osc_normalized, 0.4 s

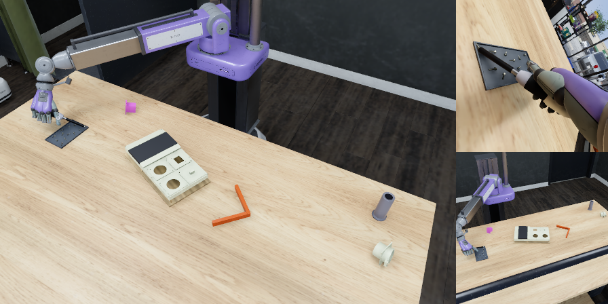R 754 -393 26, 8 -17 -98, 84 55 -3, 0, tips 64 96 78, 21 43 86, 5 35 81, -11 34 77, -28 38 73. Base. Camera 1426 809 1021, -62 -33 -71, -48 88 1

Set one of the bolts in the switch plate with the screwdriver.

[-0.060, -0.007, -0.046, 0.049, 0.025, -0.099, 1.00, 0.000, 0.000, 0.000, 0.000, 0.000, 0.000, 0.000, 0.000, 0.000, 0.000, 0.000, 0.000, 0.000, 0.000, 0.000, 0.000, 0.000, 0.000]
